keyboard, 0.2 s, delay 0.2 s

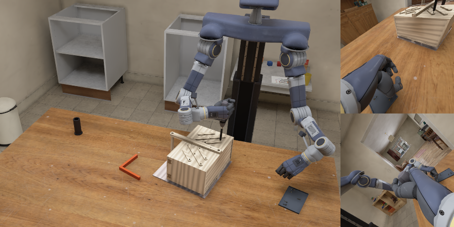R 311 868 1478, 72 -6 69, 69 -10 -72, 0, tips 35 64 103, 20 38 67, 5 37 67, -9 33 63, -22 31 60. L 548 1143 1304, -20 91 37, 88 0 48, 3, tips 18 -34 106, 18 -61 108, 6 -44 74, -10 -40 66, -21 -39 60. Base. Camera 1230, 1 53 85, 100 -2 0

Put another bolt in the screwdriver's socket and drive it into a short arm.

R> middle 1 -1 0
